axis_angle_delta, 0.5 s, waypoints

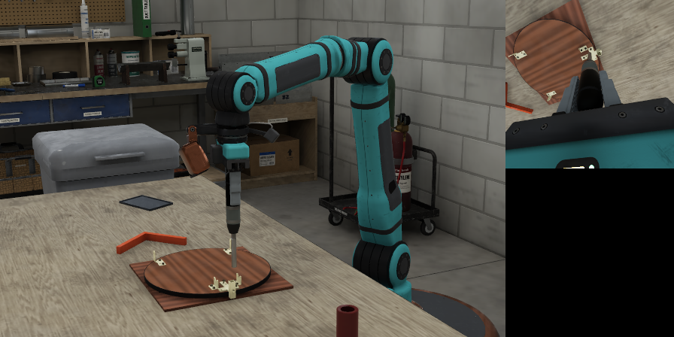R 643 307 223, 1 0 -100, 18 98 0, 31. Camera 1220 1724 644, -39 -89 -23, -91 41 -2

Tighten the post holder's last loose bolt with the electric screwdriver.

position: 1.4 -2.5 -1.7; rotation: 0.57 0.63 -0.52 0.1; gripper: 2.0
